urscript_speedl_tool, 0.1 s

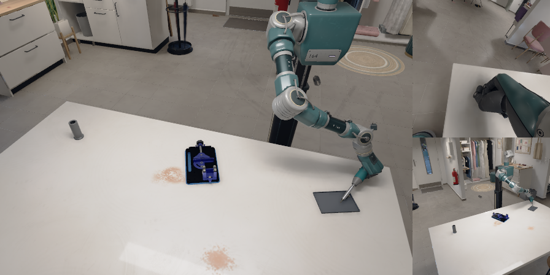R 680 880 758, 4 97 23, 69 14 -71, 0, tips 35 65 102, 20 40 66, 5 37 68, -9 30 68, -21 28 68. Base. Camera 886, 0 66 75, 100 0 0

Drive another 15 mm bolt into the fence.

speedl(in_tool([-0.032, 0.001, -0.005, 0.00, 0.00, 0.00]), a=5)
rq_move(255)
set_thumb([0.000, 0.000, 0.000])
set_index([0.000, 0.000, 0.000])
set_middle([0.000, 0.000, 0.000])
set_ring([0.000, 0.000, 0.000])
set_little([0.000, 0.000, 0.000])
set_base([0.000, 0.000, 0.00])
